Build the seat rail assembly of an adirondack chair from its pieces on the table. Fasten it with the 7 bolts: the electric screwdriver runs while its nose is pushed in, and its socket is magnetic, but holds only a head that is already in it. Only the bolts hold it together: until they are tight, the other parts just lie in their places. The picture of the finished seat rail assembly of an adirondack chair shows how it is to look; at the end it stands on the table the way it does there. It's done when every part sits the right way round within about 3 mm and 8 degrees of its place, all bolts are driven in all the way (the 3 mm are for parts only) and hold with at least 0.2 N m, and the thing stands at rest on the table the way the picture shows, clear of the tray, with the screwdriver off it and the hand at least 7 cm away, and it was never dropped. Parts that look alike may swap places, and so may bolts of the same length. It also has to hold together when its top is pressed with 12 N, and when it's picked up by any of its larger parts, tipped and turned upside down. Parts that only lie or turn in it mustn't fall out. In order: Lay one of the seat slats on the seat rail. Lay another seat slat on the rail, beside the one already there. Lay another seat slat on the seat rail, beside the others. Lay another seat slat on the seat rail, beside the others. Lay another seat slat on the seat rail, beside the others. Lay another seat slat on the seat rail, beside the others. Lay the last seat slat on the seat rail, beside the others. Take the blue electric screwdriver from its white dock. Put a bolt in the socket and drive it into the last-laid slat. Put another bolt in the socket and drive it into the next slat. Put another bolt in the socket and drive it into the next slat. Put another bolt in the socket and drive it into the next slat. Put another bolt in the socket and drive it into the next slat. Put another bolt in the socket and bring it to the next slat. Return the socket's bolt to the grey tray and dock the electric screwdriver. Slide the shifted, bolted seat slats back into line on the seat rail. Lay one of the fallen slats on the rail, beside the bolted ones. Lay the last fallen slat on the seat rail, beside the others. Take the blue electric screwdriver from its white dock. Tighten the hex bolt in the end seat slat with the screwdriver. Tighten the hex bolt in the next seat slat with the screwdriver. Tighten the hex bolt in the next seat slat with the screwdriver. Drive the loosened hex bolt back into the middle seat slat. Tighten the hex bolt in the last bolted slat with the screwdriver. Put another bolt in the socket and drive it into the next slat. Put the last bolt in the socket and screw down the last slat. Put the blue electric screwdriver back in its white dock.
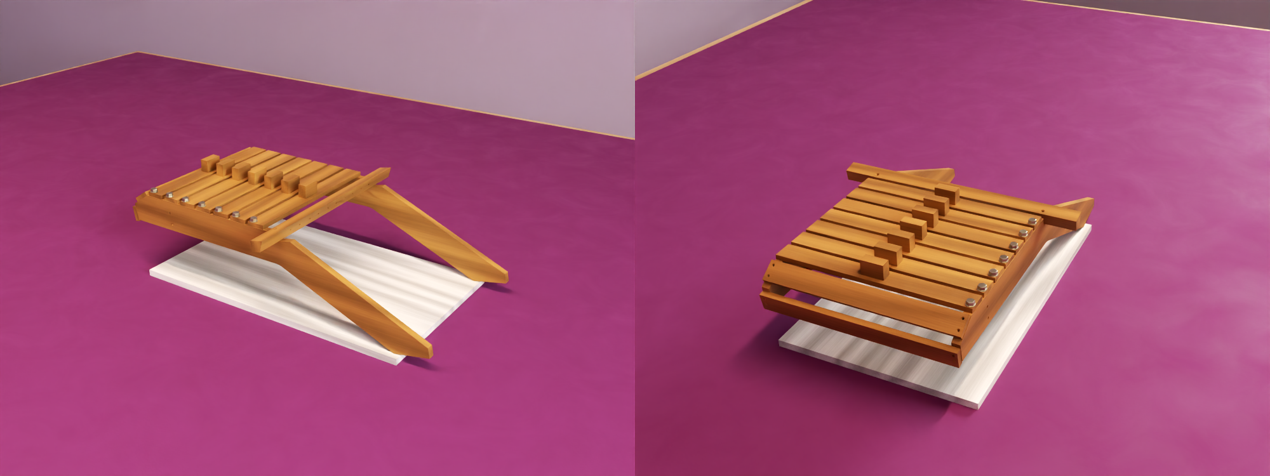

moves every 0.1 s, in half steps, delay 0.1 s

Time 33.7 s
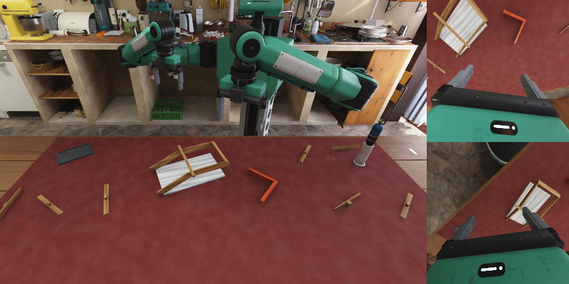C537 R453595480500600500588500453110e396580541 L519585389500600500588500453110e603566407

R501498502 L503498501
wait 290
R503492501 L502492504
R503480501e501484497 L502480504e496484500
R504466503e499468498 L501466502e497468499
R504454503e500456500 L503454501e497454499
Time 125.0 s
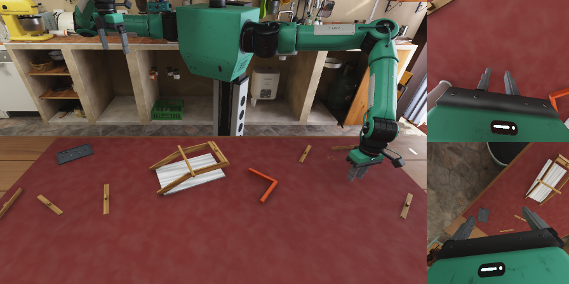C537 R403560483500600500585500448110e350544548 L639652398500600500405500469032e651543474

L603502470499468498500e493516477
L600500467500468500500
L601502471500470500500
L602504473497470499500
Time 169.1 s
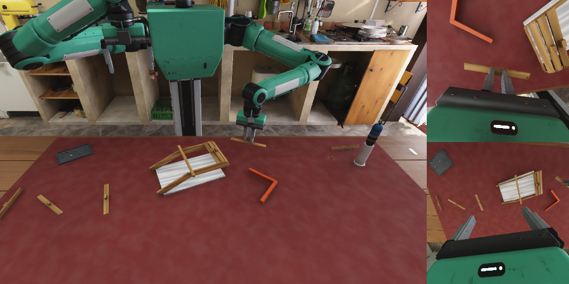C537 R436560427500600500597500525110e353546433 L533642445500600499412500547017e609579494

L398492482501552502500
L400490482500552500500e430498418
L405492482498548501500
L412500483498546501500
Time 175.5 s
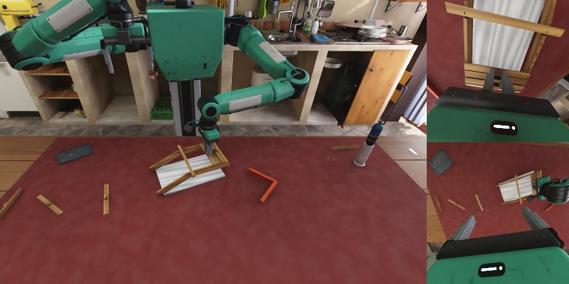C537 R435560427500600500597500525110e353546433 L495652437499600500460500592017e582586470

hold
L501500502
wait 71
L501500502500500500515
hold
hold
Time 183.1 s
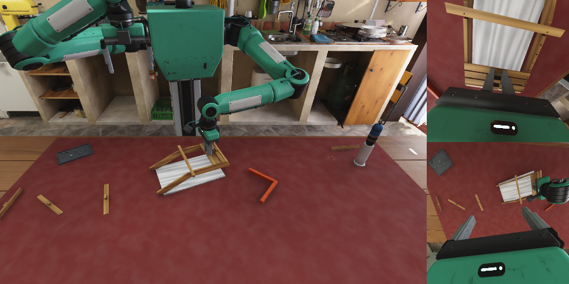C537 R435560427500600500597500525110e353546433 L495652437499600500460500592032e582586470

hold
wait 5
L501492502
L502482504
L506472504498496501500
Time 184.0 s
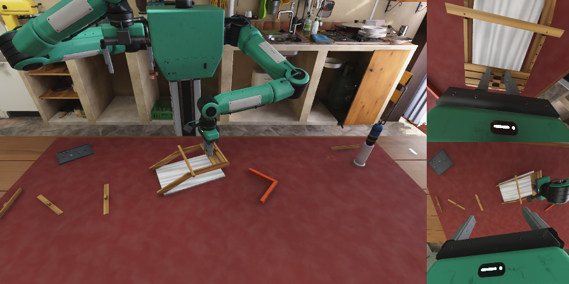C537 R435560427500600500597500525110e353546433 L495650437499600500460500592032e582585470

L513466505498490501500
L528466507500478500500
L545472510500466500500
L564486513500454500500
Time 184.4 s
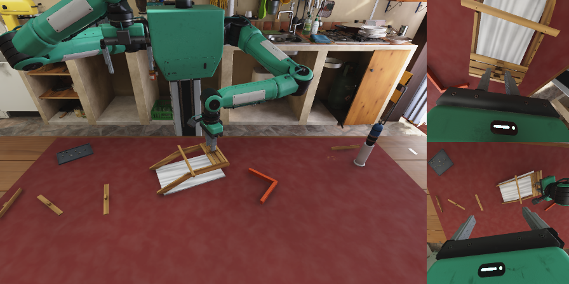C537 R435560427500600500597500525110e353546433 L501644438499600499446500584032e587582472

L578496518500444500500
L586502521500438500500
L586504523500436500500
L591502523500434500500
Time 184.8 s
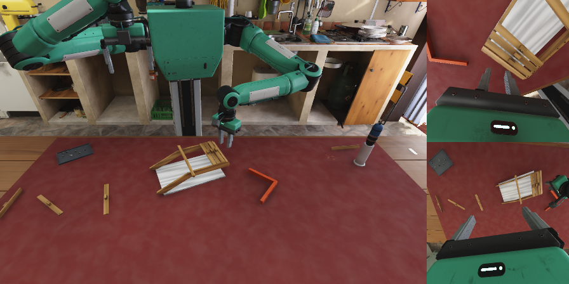C537 R436560427500600500597500525110e353546433 L518644441499600499415500553032e600583485

L590502521502434499500
L590504521502434499500e553490568
L586508521500436500500
L587508520499436498500
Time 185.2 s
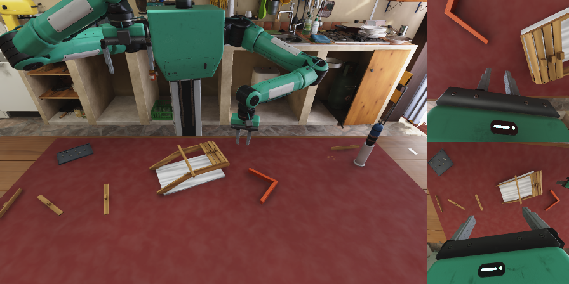C537 R436560427500600500597500525110e353546433 L537645446499600499400499507032e612582501

L587508520499436498500
L587506520500436500500
L588502522500436500500
L586500521500436500500
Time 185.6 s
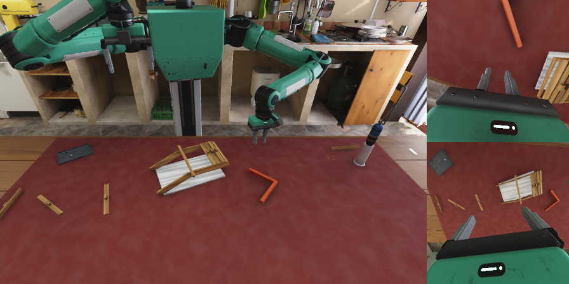C537 R436560427500600500597500525110e353546433 L556646450500600499408499461032e620579517

L586502521500434500500e523478562
L586504521502434499500
L587504520502436499500
L586506521500436500500
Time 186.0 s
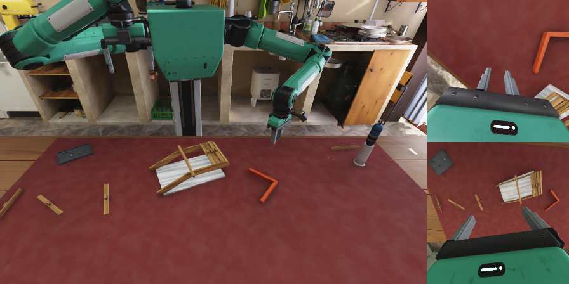C537 R436560427500600500597500525110e353546433 L574647454500600500437500423032e625575530

L586510523499434498500
L586510523499436498500
L588506522500436500500
L588504522500436500500
